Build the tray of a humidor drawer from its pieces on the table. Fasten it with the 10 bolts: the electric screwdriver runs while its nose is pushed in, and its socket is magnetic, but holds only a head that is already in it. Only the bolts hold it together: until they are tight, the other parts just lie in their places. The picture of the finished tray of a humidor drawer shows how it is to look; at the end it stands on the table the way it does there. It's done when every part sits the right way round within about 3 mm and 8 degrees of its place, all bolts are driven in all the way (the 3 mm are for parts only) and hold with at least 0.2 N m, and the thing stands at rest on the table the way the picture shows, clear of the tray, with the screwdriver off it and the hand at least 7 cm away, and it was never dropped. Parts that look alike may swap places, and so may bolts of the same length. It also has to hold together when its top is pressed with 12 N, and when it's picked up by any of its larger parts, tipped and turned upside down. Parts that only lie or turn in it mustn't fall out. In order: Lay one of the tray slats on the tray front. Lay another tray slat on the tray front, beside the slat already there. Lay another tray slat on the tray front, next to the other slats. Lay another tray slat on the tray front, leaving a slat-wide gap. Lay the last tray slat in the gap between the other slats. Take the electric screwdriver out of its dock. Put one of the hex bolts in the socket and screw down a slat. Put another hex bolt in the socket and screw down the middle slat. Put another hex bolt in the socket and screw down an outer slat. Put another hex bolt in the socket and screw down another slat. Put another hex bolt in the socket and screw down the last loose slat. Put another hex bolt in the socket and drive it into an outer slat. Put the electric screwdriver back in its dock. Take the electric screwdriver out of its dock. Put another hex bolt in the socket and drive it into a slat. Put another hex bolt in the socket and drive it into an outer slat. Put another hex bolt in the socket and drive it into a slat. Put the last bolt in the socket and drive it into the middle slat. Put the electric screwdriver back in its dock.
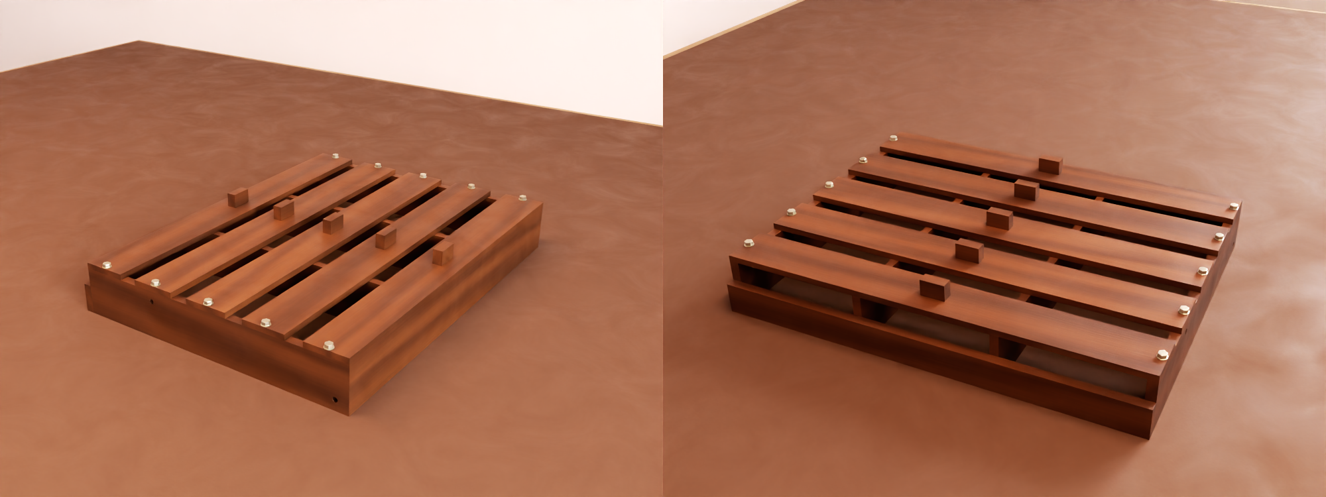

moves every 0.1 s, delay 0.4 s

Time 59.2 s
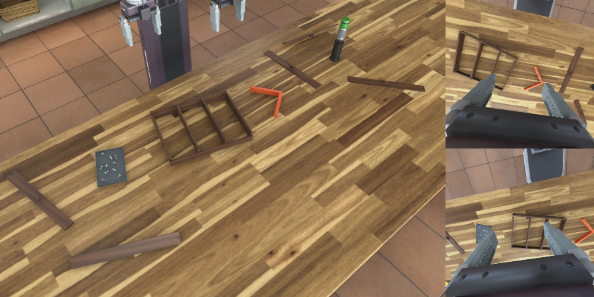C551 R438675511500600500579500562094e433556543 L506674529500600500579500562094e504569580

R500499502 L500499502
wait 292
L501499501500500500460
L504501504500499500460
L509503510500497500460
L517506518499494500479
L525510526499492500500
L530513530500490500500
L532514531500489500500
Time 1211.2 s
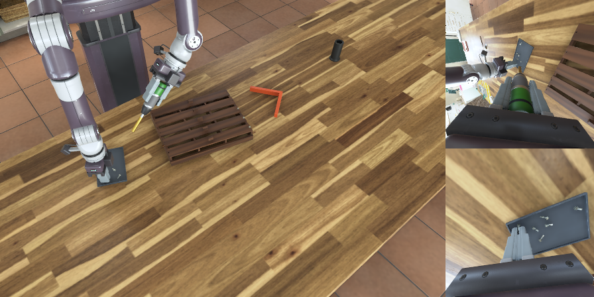C551 R405752425500600500491500600002e397628446 L444703467445571456567569528033e470596511

R498504501500500500495
hold
hold
R499504502
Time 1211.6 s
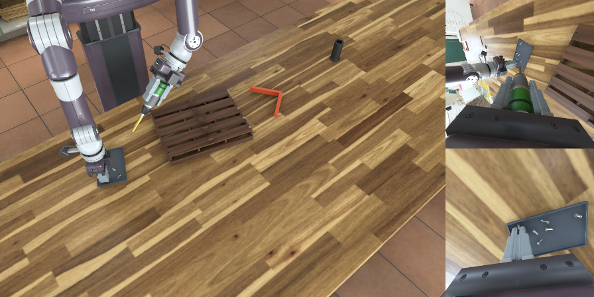C551 R404752425500600500486500599003e397629446 L444703467445571456567569528033e470596511

hold
hold
hold
hold
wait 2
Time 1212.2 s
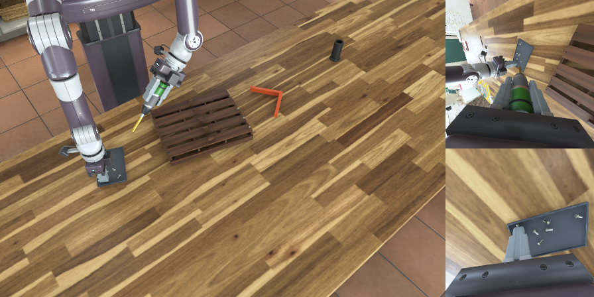C551 R404752425500600500485500599000e397629446 L444703467445571456567569528033e470596511

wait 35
R499504502500501500514
R499504502500501500510
hold
R499501504501500500500
R499497504
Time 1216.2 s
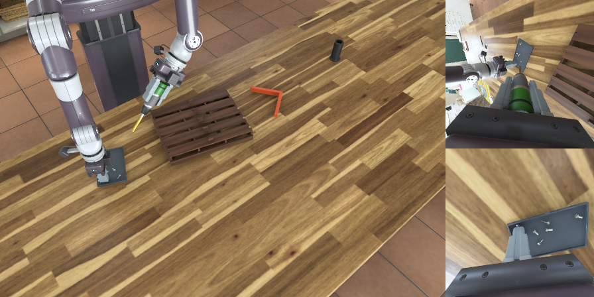C551 R404752425500600500485500599000e397629446 L444703467445571456567569528033e470596511

R499492503501502500500
R501486501500505500500
R504485500500513500500
R508487498500522500500
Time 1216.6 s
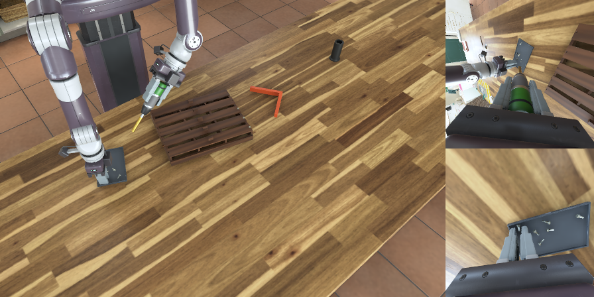C551 R404752425500600499486501599011e397628446 L444703466445571456567569528033e470596511

R508491498500523500500
R506495499501518500500
R504497499500511500500
R501498500500504500500
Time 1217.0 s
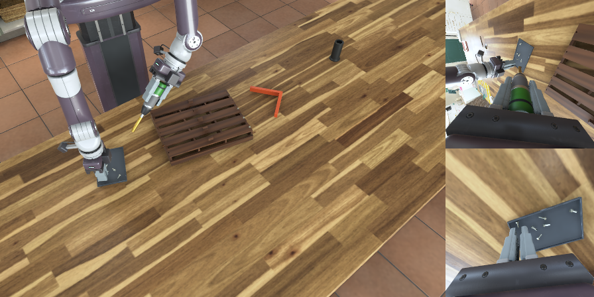C551 R405748425500600500495500600010e397624445 L444703467445571456567569528033e470596511

R500499501
hold
hold
hold
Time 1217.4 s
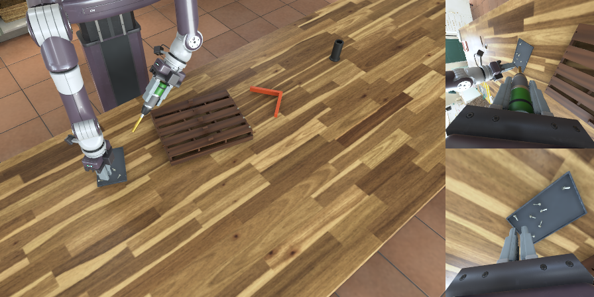C551 R407745424500600500522500598010e399622446 L444703466445571456567569528033e470596511

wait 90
R500499501500501500500
R501499501500506500500 L503498503
R502499501500513500500 L507498506
R503499501500524500500 L514499510499501501500
R504499502500534500500 L518499513
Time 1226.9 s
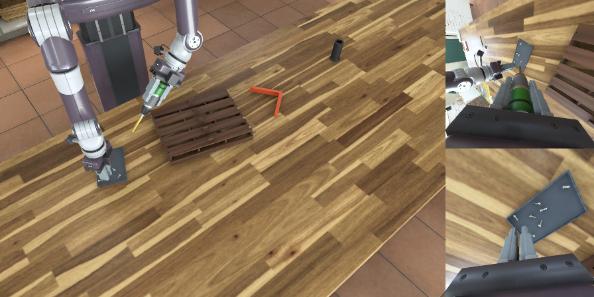C551 R408745424500600500522500598010e399622446 L444703466445571456567569528033e470596511

R505498502500540500500 L516499511
R505498501499543500500 L511499508
R504499501500544500500 L505499505
R504499502500545500500
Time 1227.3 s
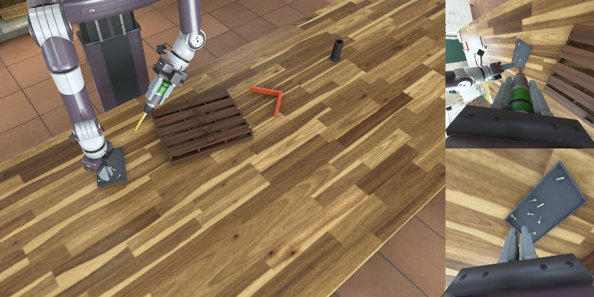C551 R408746424500600500542500591010e399622446 L447703469445571456567569528033e473596512

R505499502500545500500 L499499501
R505499502500544500500
R505499502500543500500
R505499501500540500500
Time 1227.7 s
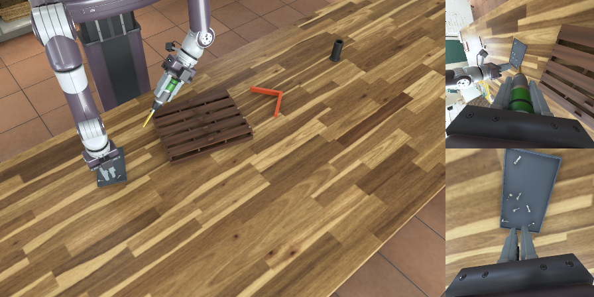C551 R410745424500600500583500556010e401623447 L452704472444570456566570527033e477596514

R504498501500531500500
R502499502500520500500
R500499501499510500500
hold
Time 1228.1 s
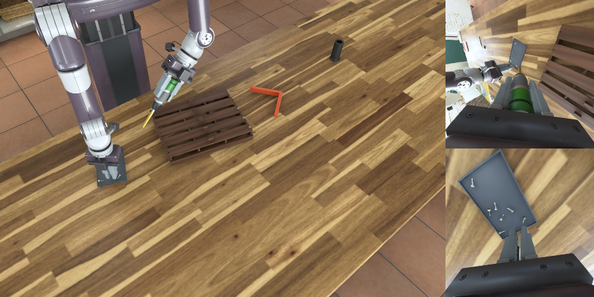C551 R412745424500600500599500485010e402623447 L452704472444571456567569527033e477596514

hold
hold
hold
hold
